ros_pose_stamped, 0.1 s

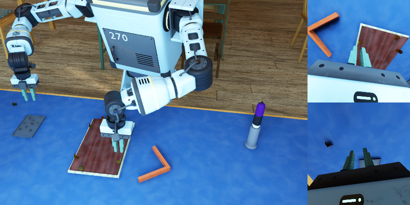R 386 -409 61, 0 1 -100, -47 88 1, 26. L 533 177 91, 0 0 -100, 29 -96 0, 12. Base. Camera 1200 628 878, -74 -34 -59, -42 91 0
right_pose: {position: {x: 0.3861, y: -0.4086, z: 0.0614}, orientation: {x: -0.241, y: 0.971, z: 0.004, w: 0.001}}
right_gripper: {position: 0.0260}
left_pose: {position: {x: 0.5334, y: 0.1773, z: 0.0912}, orientation: {x: 0.989, y: 0.145, z: -0.001, w: 0.000}}
left_gripper: {position: 0.0120}
base: {forward: 0.0000, left: 0.0000, turn_left: 0.000}

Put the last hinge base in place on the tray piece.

right_pose: {position: {x: 0.3938, y: -0.4603, z: 0.0609}, orientation: {x: -0.169, y: 0.986, z: 0.001, w: 0.002}}
left_pose: {position: {x: 0.5334, y: 0.1773, z: 0.0911}, orientation: {x: 0.989, y: 0.145, z: -0.001, w: 0.000}}
